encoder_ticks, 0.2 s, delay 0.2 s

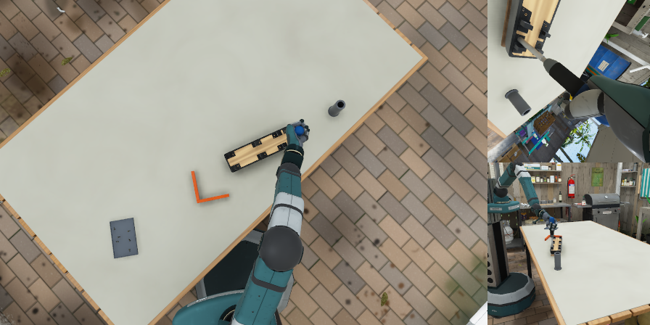R joints 31 51 101 -38 -94, 640 -383 211, 34 -90 -29, 86 42 -30, 0, tips 36 62 103, 20 35 71, 6 36 70. Torso joints 710. Base. Camera 432 -86 1386, 11 -3 -99, -22 -98 1
2396,2633,3197,1614,973,0,36,62,103,20,35,71,6,36,70,710,0,0,2048

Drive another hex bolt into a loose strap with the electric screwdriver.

2379,2629,3252,1507,915,0,34,65,101,21,45,57,7,44,54,710,0,0,2048
